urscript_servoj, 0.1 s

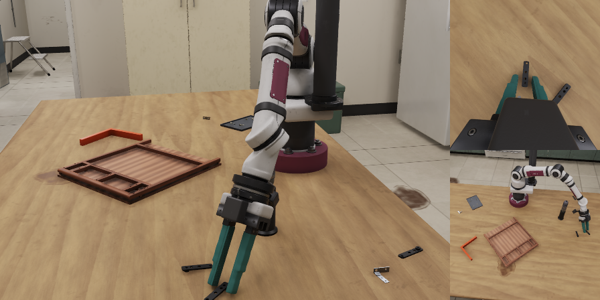R joints -69 63 72 -43 25 51, 267 550 775, 37 34 -87, 69 -73 0, 27. Camera 360 1285 1254, -13 -94 -33, -99 14 -2
servoj([-1.2055, 1.0940, 1.2578, -0.7485, 0.4419, 0.8892])
rq_move(170)

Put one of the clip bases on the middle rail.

rq_move(179)
